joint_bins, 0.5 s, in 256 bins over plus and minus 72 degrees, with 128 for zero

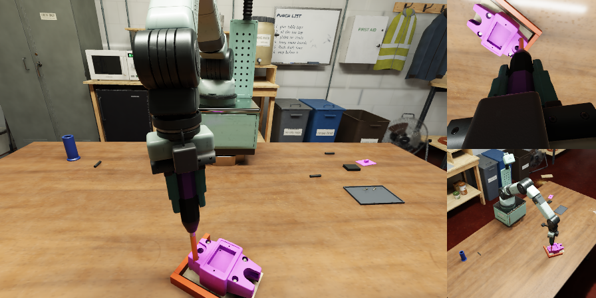R joints 15 49 11 82 -6 50 -19, 564 -93 952, 0 7 -100, 27 -96 -6, 32. Camera 877 -56 1187, -91 6 -41, 5 100 3

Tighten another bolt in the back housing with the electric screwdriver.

128 129 128 128 128 127 128 0
